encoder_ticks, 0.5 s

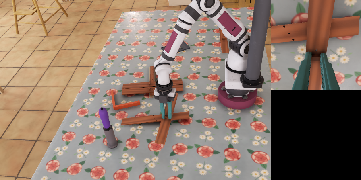R joints -34 31 117 -2 35 -68, 296 216 71, 0 8 -100, -100 6 1, 17. Camera 111 1071 959, 26 -73 -64, -97 -22 -14
1665,2396,3376,2030,2448,1270,17

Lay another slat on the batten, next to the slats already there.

1886,2387,3394,2012,2431,1399,0
